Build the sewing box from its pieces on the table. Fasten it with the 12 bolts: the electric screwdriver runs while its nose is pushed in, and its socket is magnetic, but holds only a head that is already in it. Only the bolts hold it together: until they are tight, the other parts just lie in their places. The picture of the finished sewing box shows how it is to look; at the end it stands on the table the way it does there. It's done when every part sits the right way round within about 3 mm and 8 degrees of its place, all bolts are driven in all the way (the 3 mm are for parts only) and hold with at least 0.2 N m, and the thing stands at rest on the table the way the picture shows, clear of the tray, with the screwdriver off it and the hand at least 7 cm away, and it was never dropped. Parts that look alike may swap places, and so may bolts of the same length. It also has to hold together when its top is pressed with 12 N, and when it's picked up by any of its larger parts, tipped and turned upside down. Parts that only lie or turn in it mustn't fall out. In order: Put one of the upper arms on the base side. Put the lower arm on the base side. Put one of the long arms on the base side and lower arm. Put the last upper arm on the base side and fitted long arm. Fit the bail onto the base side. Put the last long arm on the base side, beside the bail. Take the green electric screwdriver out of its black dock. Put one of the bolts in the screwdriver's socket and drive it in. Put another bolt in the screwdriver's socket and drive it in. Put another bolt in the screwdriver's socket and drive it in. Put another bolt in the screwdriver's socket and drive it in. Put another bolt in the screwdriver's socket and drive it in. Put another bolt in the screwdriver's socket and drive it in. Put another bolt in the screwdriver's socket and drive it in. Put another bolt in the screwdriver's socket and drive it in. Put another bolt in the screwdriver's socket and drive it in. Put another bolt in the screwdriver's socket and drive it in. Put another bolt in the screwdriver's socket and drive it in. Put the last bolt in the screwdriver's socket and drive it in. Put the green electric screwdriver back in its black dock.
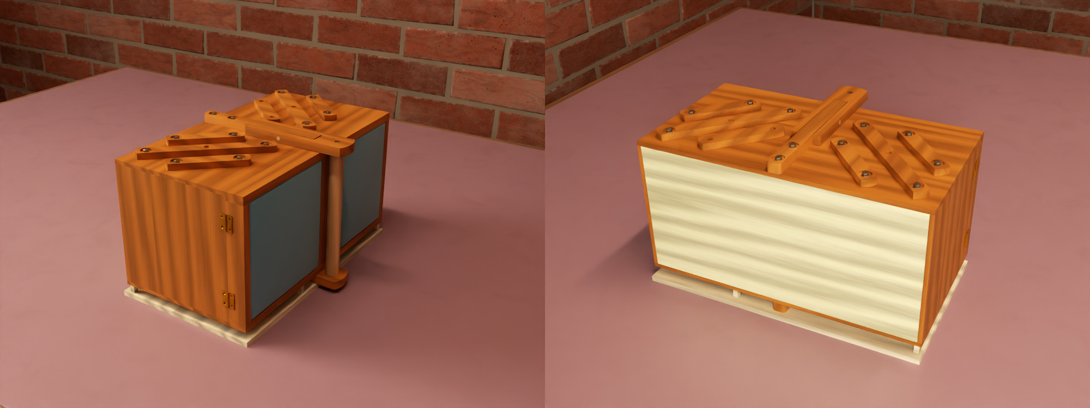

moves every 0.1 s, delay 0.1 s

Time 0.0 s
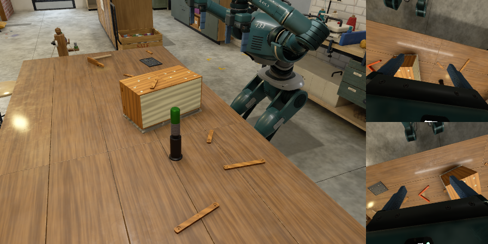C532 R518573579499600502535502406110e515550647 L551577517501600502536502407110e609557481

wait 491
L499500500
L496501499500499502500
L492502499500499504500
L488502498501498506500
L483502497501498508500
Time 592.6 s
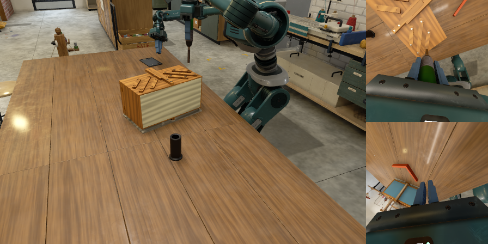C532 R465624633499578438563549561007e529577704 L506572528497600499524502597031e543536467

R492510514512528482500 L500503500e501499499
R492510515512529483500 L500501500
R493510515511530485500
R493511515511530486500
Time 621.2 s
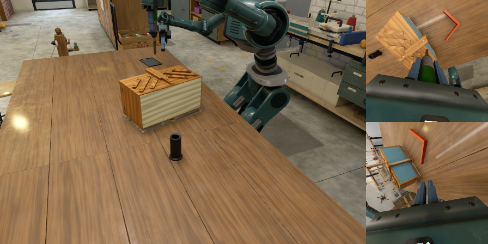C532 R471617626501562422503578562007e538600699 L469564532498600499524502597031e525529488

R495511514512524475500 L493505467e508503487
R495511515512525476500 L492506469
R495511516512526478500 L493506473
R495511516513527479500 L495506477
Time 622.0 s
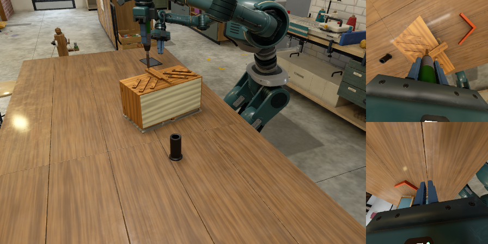C532 R468627640499586450588525541007e533593700 L464572511498600499524502597031e530534479

R494510517512531486500 L500504500
R494511517512532487500e495501496 L500501501
R495511517512532488500
R495511518512533490500
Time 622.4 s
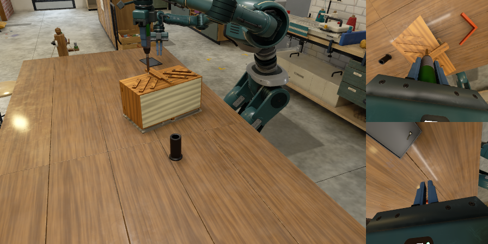C532 R466632648498594467600501497007e531592699 L464574511498600499524502597031e530535478

R494512519512533492500
R493513519512534493500
R493513521512534495500
R493514523512533496500
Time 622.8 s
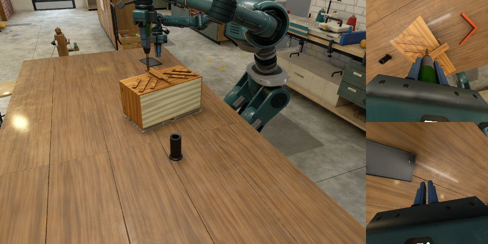C532 R463637656498599486585494448007e529592698 L464573511498600499524502597031e530535479

R492514522510529498500
R493512518508522499500
R495512514505514499500
R495514512502507500500
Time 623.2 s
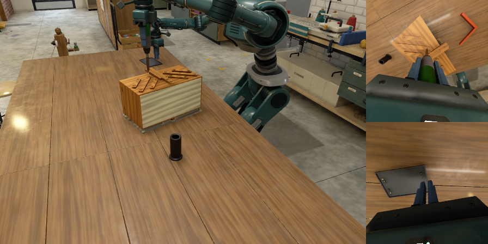C532 R460643664499600500559501419007e527593696 L464573511498600499524502597031e530535479

R497516510
R499515505
R500510501
R500504500
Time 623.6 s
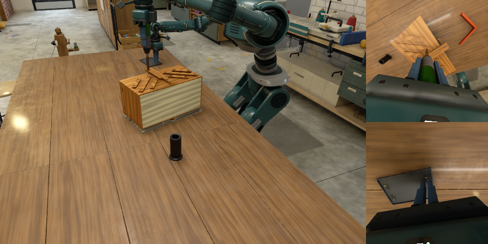C532 R459649667499600501555502417007e528594695 L464573511498600499524502597031e530535479

R500501500
hold
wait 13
L501501500
L501503501
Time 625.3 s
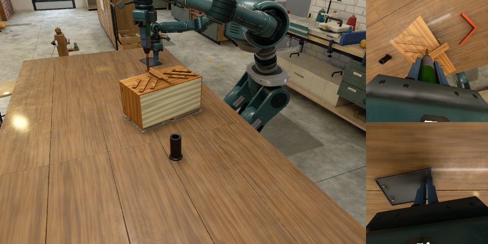C532 R459650667498600501556502417007e528595695 L464573511498600499524502597031e530535479

L500505500
L500505500
L500505500
L500505500
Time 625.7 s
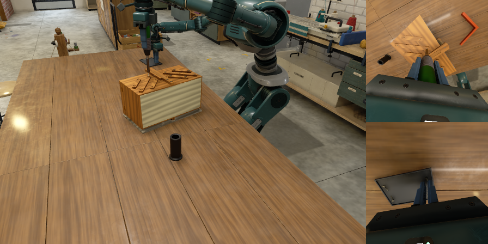C532 R459650667498600501556502417007e528595695 L464576511498600499524502597031e530536478

L500504500
L500504501
L500504501
L500504500
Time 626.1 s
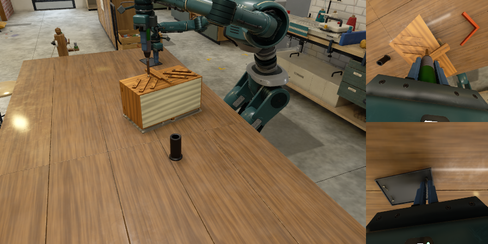C532 R459650667498600501556502417007e528595695 L464578511498600499524502597031e530537478

L500504500
L500504500
L500499500
hold
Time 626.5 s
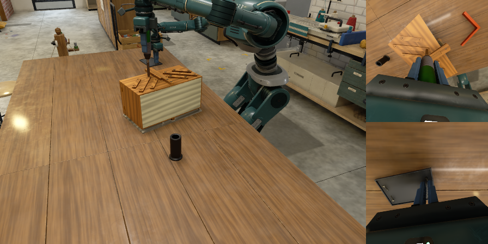C532 R459649667498600501556502417007e528595695 L464579511497600499524502597031e530538477

hold
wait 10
L500501500
L500504500
L500506500
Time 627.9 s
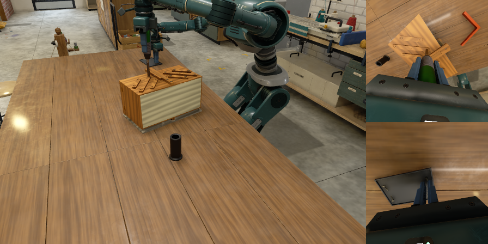C532 R459650667498600501556502417007e528595695 L464579511498600499524502597031e530538477

L500507500
hold
L500506499
hold
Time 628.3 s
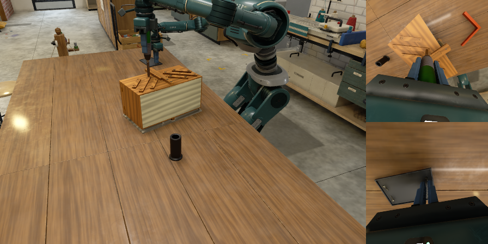C532 R459650667498600501556502417007e528595695 L464580511497600499524502597031e530538477

L500506500
hold
hold
hold
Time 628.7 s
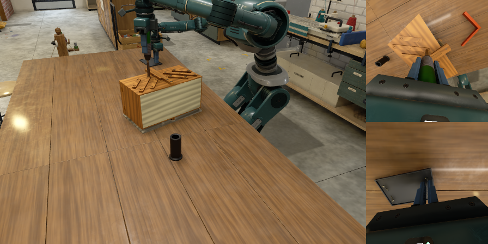C532 R459650667498600501556502417007e528595695 L464580511497600499524502597031e530538477

L500506499e498511498
L500507499
hold
hold
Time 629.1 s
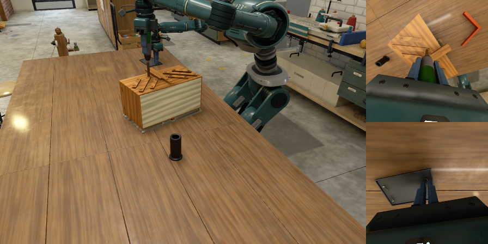C532 R459650667498600501556502417007e528595695 L464581511497600499524502597031e529541477

L500507500
hold
L499507500
L499508500
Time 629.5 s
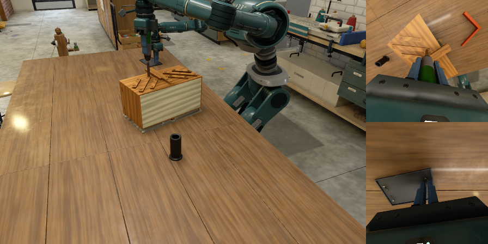C532 R459650667498600501556502417007e528595695 L464581511497600499524502597031e529541477

hold
hold
hold
hold
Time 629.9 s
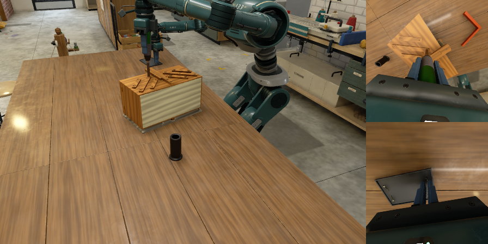C532 R459649667498600501556502417007e528595695 L464581511497600498524502597031e529541477

hold
hold
hold
L500508499
